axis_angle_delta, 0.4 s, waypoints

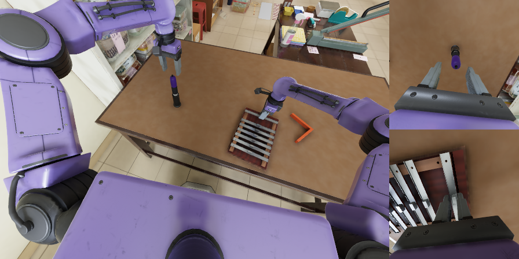R 599 -281 39, 0 0 -100, 96 -29 1, 19. L 606 211 255, 0 0 -100, 24 97 0, 59. Base. Camera 114 12 646, 47 9 -88, 19 -98 0

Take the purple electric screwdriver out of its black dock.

right position: -0.8 0.4 1.8; rotation: 0.10 0.99 0.07 0.4
left position: 0.0 0.1 0.1; rotation: 0.08 0.10 -0.99 0.5
base: 0.0 0.0 0.0
